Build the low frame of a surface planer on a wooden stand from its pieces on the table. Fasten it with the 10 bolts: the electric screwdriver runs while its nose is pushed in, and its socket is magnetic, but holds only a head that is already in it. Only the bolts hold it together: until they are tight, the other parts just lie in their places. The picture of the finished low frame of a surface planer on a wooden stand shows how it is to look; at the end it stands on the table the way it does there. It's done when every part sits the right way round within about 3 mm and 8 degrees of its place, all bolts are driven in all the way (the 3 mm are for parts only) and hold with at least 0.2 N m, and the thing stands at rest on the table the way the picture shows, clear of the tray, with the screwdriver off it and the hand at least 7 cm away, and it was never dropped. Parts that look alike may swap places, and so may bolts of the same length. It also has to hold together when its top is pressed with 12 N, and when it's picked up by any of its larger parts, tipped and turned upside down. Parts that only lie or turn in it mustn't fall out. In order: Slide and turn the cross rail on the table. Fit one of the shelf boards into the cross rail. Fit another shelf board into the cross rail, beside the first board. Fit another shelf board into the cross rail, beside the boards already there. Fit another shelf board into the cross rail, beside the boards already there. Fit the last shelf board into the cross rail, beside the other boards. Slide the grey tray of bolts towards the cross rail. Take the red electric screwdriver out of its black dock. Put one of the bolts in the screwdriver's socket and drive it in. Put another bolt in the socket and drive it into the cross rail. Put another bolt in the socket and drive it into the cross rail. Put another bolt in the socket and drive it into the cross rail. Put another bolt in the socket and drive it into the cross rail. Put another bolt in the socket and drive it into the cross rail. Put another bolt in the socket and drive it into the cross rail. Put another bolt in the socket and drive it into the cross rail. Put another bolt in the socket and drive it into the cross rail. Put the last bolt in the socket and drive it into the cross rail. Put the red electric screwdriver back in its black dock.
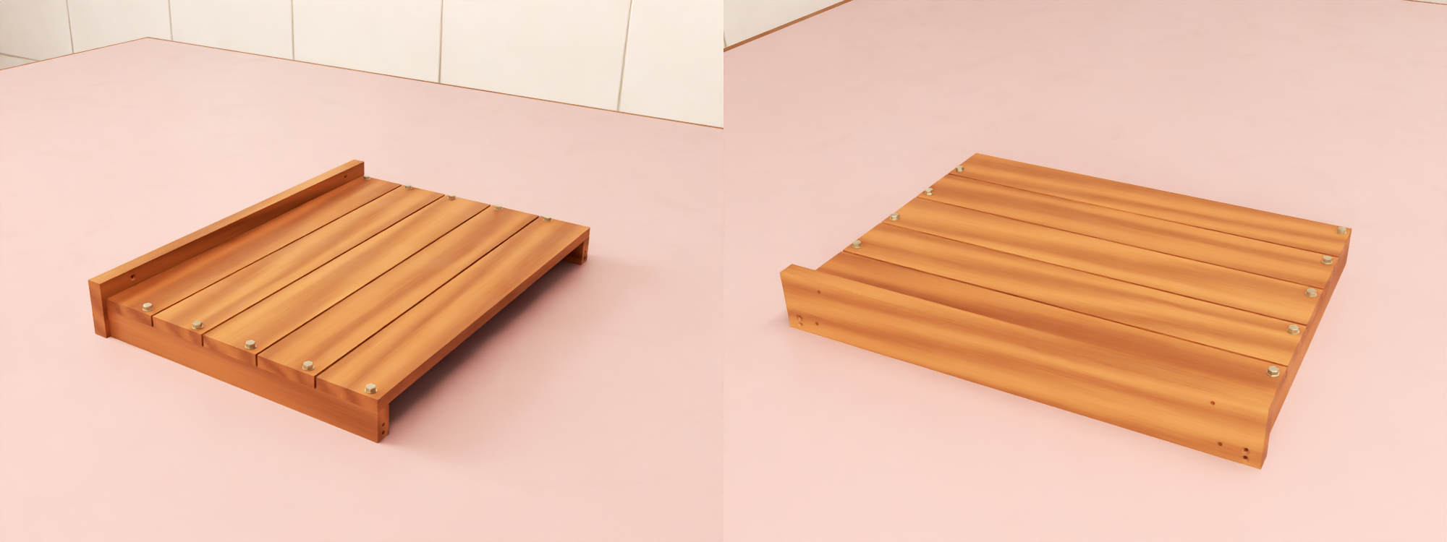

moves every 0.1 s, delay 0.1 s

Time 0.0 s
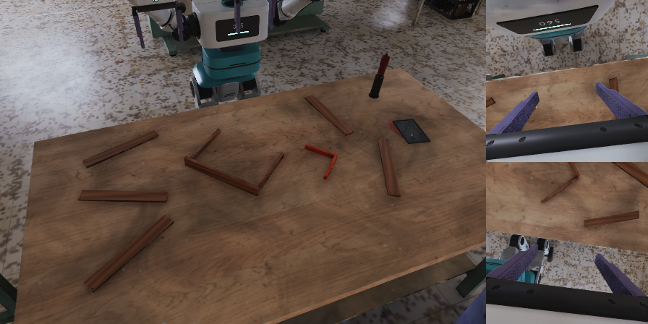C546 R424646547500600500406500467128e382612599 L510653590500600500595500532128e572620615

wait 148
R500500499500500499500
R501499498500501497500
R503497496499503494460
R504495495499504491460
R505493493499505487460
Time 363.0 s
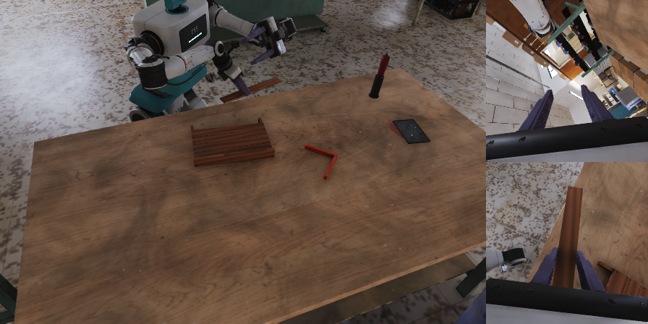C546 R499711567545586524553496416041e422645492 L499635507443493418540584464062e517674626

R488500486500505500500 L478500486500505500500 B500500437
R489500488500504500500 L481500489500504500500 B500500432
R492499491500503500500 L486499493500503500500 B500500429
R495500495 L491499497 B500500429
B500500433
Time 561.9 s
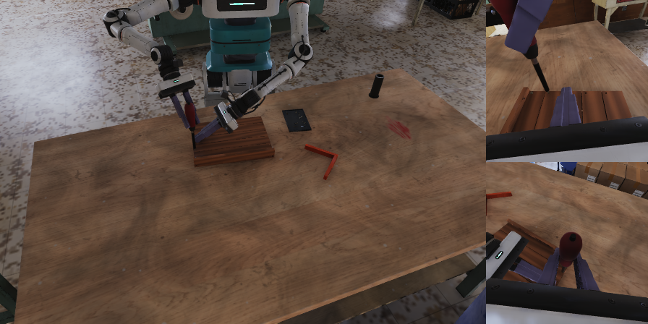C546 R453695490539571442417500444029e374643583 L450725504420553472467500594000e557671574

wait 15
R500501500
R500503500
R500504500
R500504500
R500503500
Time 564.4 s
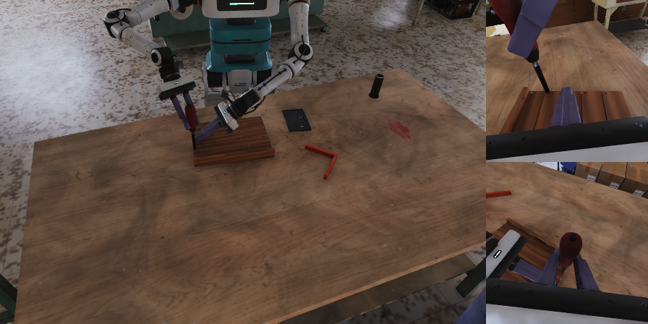C546 R453697490539571442417500444029e374644583 L450725504420553472467500594000e557671574

R500506500
hold
R500507501
hold
R499507500
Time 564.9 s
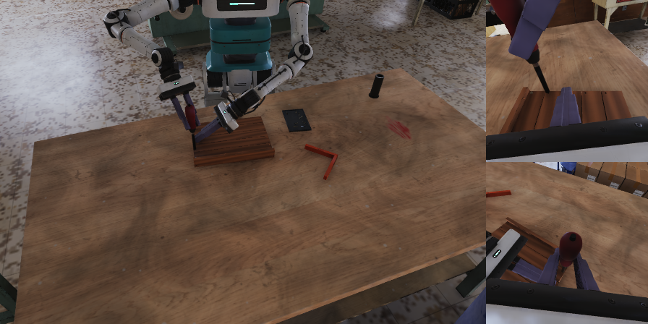C546 R453697490539571441417499444029e374644583 L450725504420553472467500594000e557671574

R500508500
hold
hold
hold
hold
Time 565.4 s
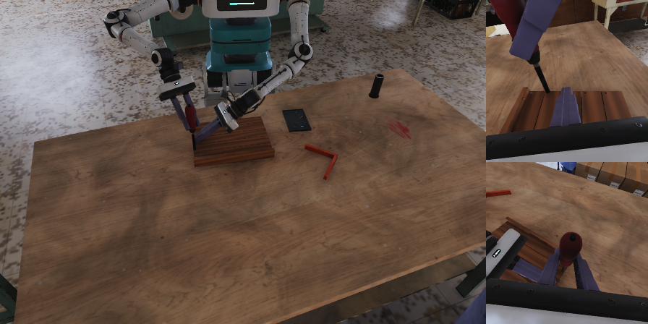C546 R453698490539571442417499444029e374644583 L450725504420553472467500594000e557671574

R500508500
hold
hold
hold
hold
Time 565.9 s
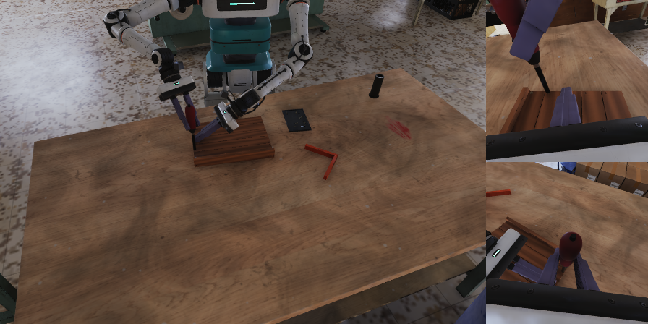C546 R453698490539571442417499444029e374644583 L450725504420553472467500594000e557671574

hold
hold
hold
R500508500
hold
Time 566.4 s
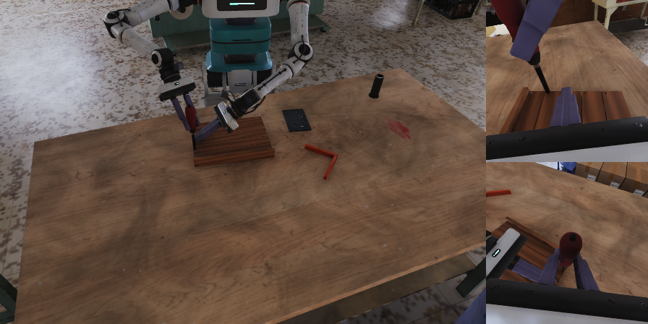C546 R453698490539571442417499444029e375644583 L450725504420553472467500594000e557671574

hold
R500508500
hold
R500508500
hold
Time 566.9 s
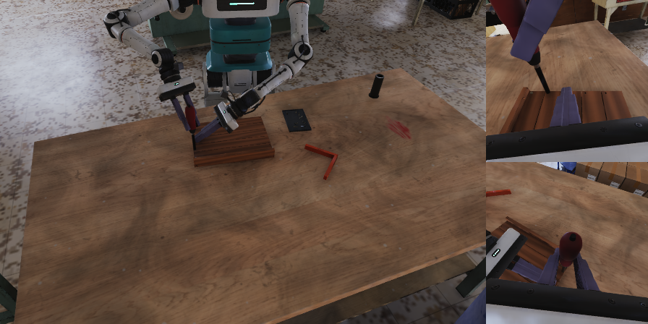C546 R453698490539571441417499444029e375644583 L450725504420553472467500594000e557671574

hold
R500508500
hold
hold
R500508500
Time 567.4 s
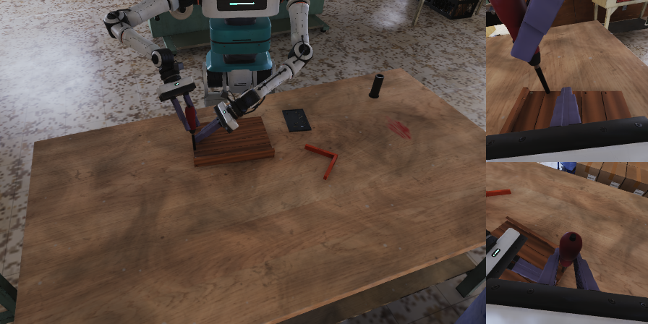C546 R453698490539571442417499444029e375644583 L450725504420553472467500594000e557671574

hold
hold
hold
hold
hold
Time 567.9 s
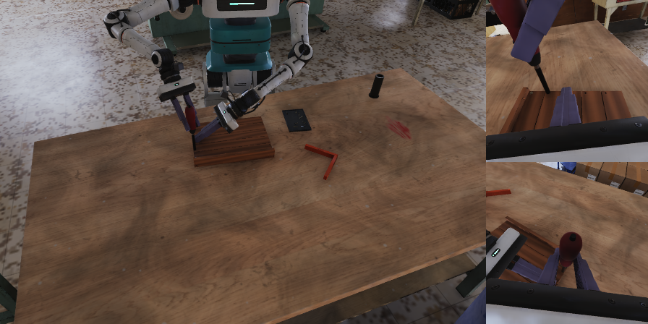C546 R453699490539571442417499444029e375644583 L450725504420553472467500594000e557671574

hold
hold
hold
R500508500
hold
